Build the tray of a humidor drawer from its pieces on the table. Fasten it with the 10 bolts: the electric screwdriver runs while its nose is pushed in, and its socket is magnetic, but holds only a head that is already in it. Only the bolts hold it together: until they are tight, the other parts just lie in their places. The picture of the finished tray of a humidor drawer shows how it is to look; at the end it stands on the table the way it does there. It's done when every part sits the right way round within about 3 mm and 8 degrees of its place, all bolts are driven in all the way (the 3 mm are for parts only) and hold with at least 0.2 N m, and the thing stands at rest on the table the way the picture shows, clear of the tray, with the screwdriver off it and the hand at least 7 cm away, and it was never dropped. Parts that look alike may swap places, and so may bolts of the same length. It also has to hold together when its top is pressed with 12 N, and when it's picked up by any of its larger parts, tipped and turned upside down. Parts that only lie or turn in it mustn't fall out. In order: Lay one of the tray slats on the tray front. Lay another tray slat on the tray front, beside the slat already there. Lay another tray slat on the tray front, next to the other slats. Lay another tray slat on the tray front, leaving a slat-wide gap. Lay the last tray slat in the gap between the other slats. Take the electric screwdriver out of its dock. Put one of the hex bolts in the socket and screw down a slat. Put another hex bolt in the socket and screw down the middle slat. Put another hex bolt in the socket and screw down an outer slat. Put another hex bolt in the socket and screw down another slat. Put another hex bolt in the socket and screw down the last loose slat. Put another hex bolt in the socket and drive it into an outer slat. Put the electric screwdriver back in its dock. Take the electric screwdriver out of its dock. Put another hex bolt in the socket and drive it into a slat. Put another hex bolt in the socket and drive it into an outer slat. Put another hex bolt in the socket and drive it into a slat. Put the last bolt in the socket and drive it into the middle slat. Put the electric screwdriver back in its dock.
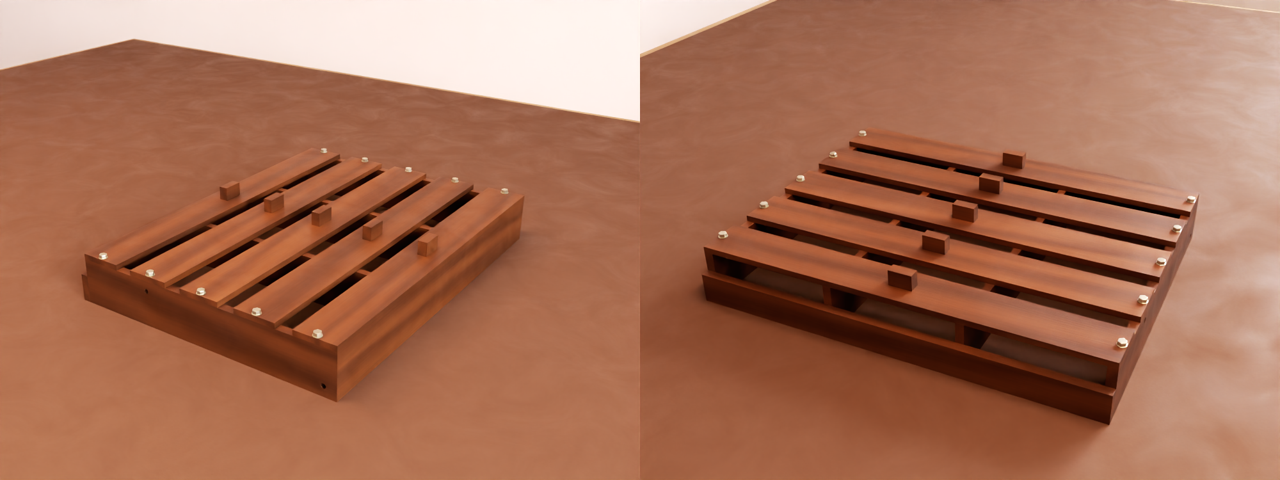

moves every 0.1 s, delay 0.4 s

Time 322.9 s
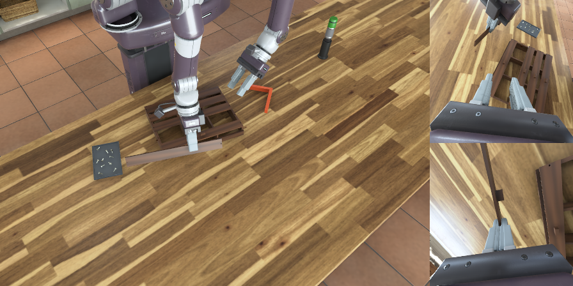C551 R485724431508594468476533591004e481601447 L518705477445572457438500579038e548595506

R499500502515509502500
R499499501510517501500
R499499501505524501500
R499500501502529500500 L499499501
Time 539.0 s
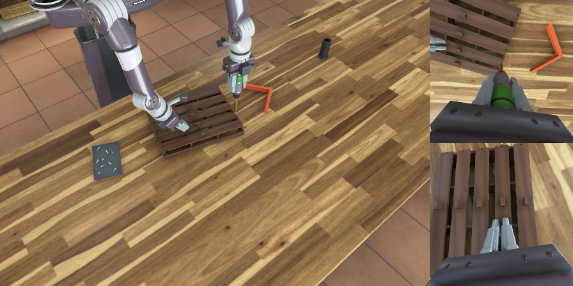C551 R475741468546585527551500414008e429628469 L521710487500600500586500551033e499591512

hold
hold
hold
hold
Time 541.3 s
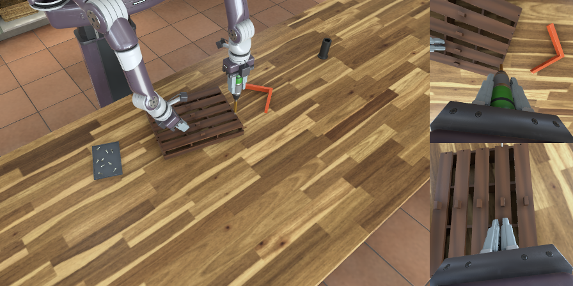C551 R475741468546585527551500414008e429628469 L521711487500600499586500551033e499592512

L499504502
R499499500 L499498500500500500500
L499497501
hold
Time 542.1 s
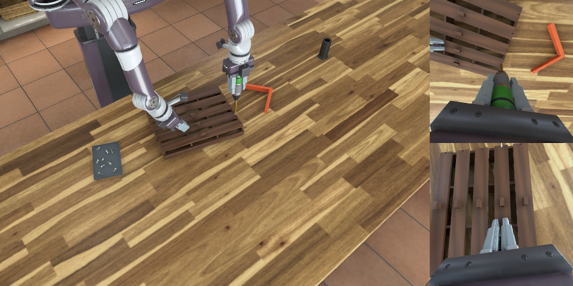C551 R475741468546585527551500414008e429628469 L521712487500600499586500551033e499593512

hold
hold
hold
hold
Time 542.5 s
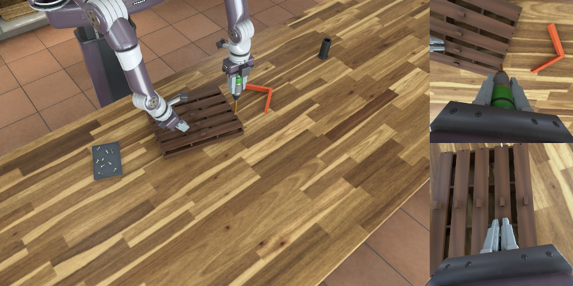C551 R475741468546585527551500414008e429628469 L521712487500600499586500551033e499592512

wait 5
R499500501
R499501500 L499499501
R499502500 L499497501
L499494500
L500491499
L500489498
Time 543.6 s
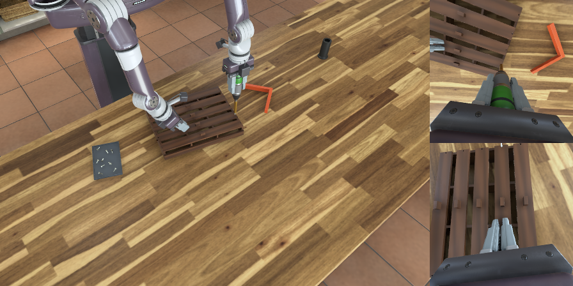C551 R475741468546585527551500414008e429628469 L521712487500600499586500551033e499592512

L501489498
L501491498
L500494499
hold
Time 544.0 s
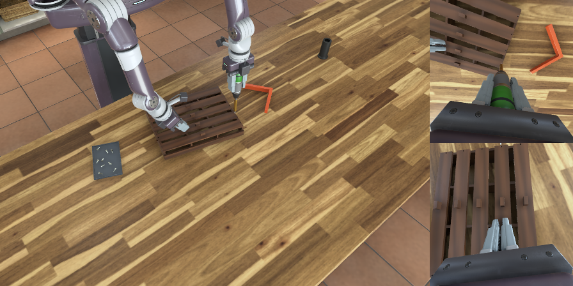C551 R475741468546585527551500414008e429628469 L521710487500600499586500551033e499591512

hold
hold
hold
hold
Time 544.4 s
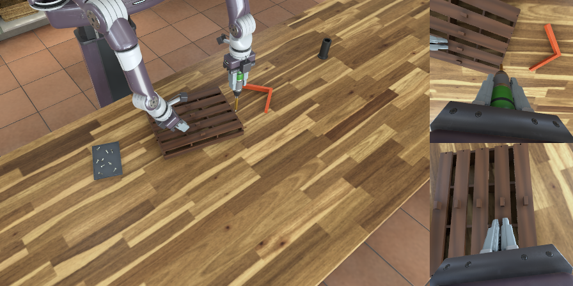C551 R475741468546585527551500414008e429628469 L521707486500600499586500551033e499589513

hold
hold
hold
hold
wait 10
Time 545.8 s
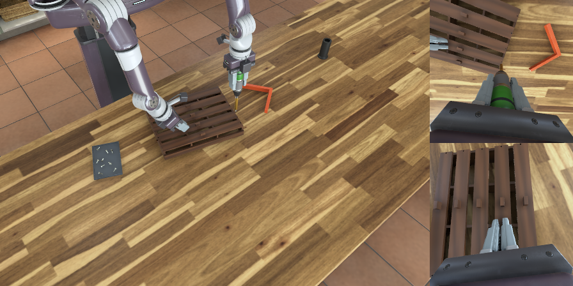C551 R475741468546585527551500414008e429628469 L521707486500600499586500551033e499589513

hold
hold
hold
hold
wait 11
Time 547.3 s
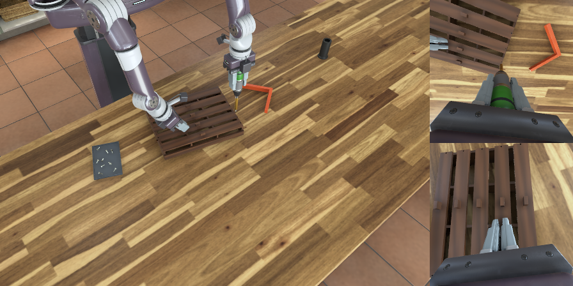C551 R475741468546585527551500414008e429628469 L521707486500600499586500551033e499589513

hold
hold
hold
hold
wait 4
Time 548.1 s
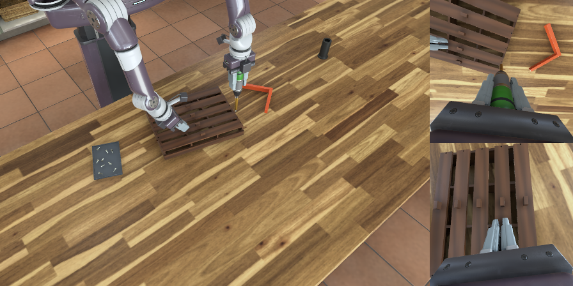C551 R475741468546585527551500414008e429628469 L521707486500600499586500551033e499589513

hold
hold
hold
hold
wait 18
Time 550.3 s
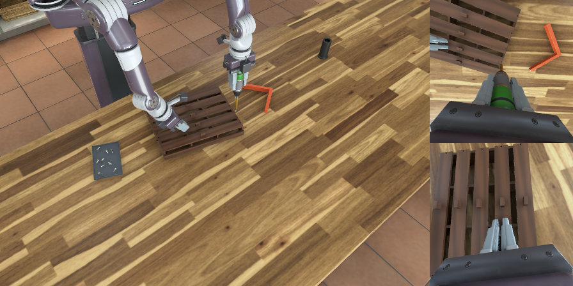C551 R475741468546585527551500414008e429628469 L521707486500600499586500551033e499589513

hold
hold
hold
hold
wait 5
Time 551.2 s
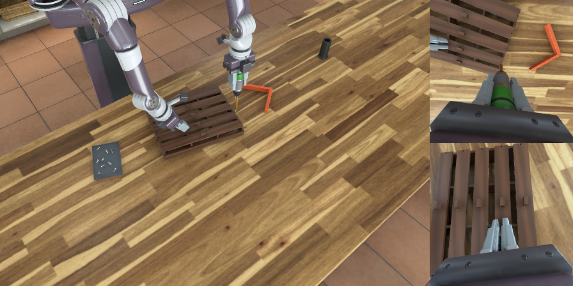C551 R475741468546585527551500414008e429628469 L521707486500600499586500551033e499589513

hold
hold
hold
hold
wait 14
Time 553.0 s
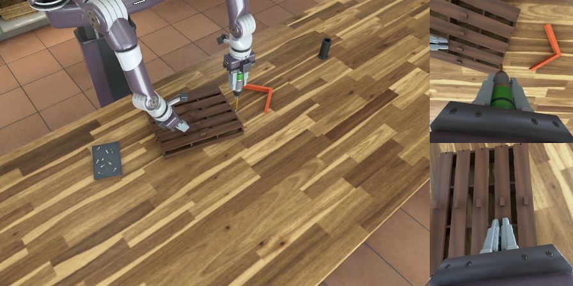C551 R475741468546585527551500414008e429628469 L521707486500600499586500551033e499589513

hold
hold
hold
hold
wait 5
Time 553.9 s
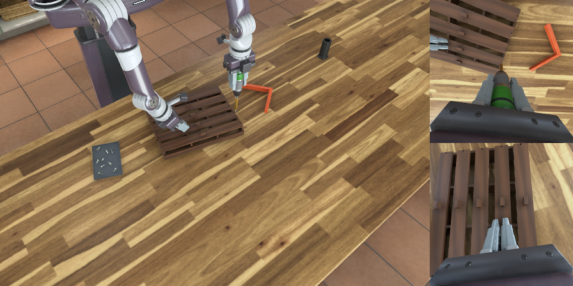C551 R475741468546585527551500414008e429628469 L521707486500600499586500551033e499589513

hold
hold
hold
hold
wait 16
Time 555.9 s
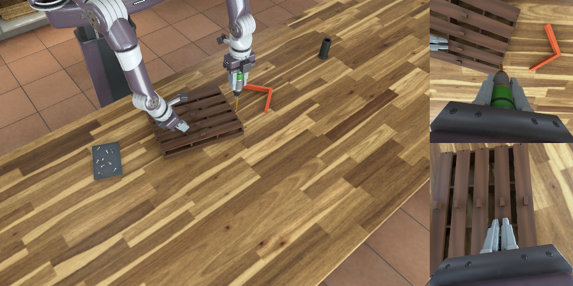C551 R475741468546585527551500414008e429628469 L521707486500600499586500551033e499589513

hold
hold
hold
hold
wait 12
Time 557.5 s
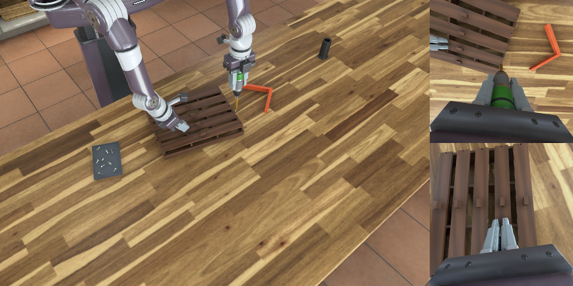C551 R475741468546585527551500414008e429628469 L521707486500600499586500551033e499589513

hold
hold
hold
hold
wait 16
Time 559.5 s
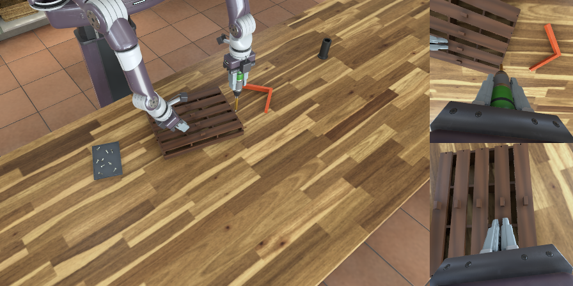C551 R475741468546585527551500414008e429628469 L521707486500600499586500551033e499589513

hold
hold
hold
hold
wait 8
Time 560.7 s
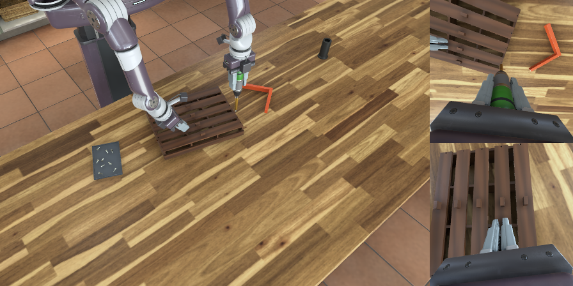C551 R475741468546585527551500414008e429628469 L521707486500600499586500551033e499589513

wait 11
R499498500
R499493501500501500500
R501486502
R506482504500501498500
R514485507501503497500
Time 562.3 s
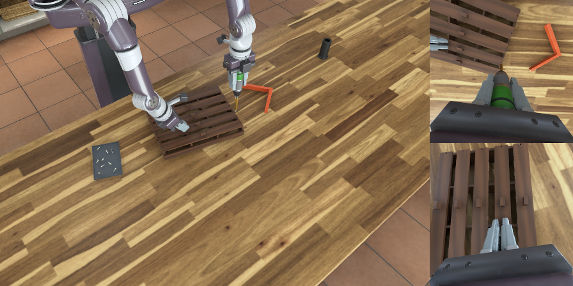C551 R475741468546585527551500414008e429628469 L521707486500600499586500551033e499589513

R523490510502505496500
R530494512503506494500
R533496513503506493500
R533497515503507493500
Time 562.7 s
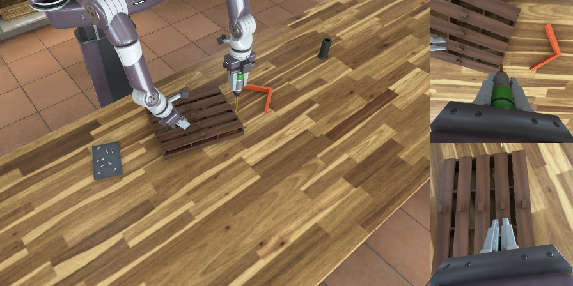C551 R476737468547584526550499413008e429623470 L521707486500600499586500551033e499589513

R531499516503507494500
R524505512502505495500
R516510507501503496500
R508513503 L499498500
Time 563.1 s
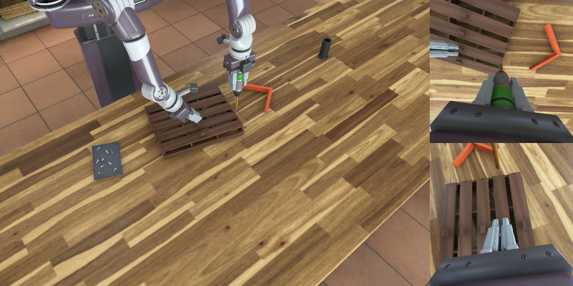C551 R488734473555580525543499409008e433624475 L521707486500600499586500551033e499589513

R503513501
R500510500500501499500
R498506500
R498503501
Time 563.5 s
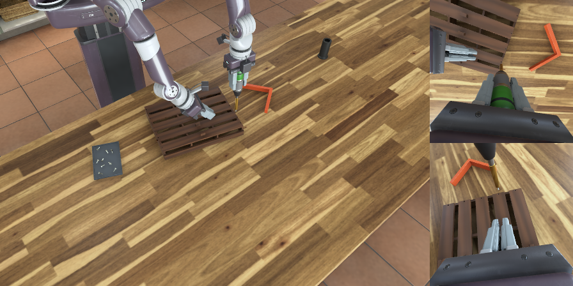C551 R500736478562575524536500407008e436631481 L521707486500600499586500551033e499589513

hold
hold
hold
hold
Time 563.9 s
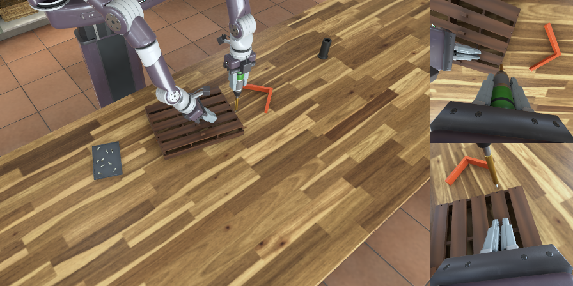C551 R501741479563574524535500406008e436637481 L521707486500600499586500551033e499589513

hold
hold
hold
hold
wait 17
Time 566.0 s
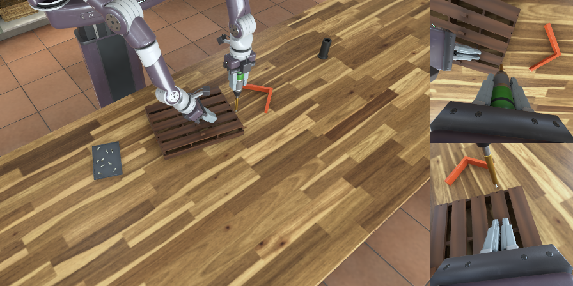C551 R501741479563574523535500406008e436637481 L521707486500600499586500551033e499589513

hold
hold
hold
hold
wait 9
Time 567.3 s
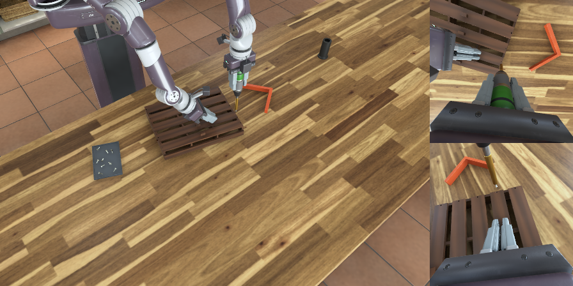C551 R501741479563574523535500406008e436637481 L521707486500600499586500551033e499589513

hold
hold
hold
hold
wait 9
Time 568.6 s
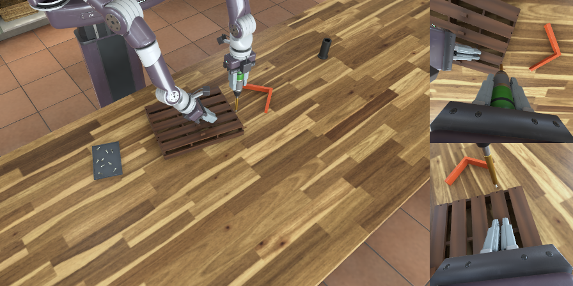C551 R501741479563574523535500406008e436637481 L521707486500600499586500551033e499589513

hold
hold
hold
hold
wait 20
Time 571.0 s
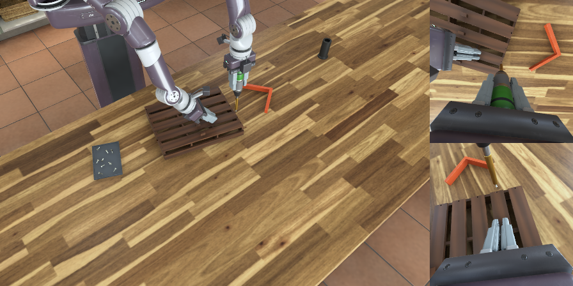C551 R501741479563574523535500406008e436637481 L521707486500600499586500551033e499589513

hold
hold
hold
hold
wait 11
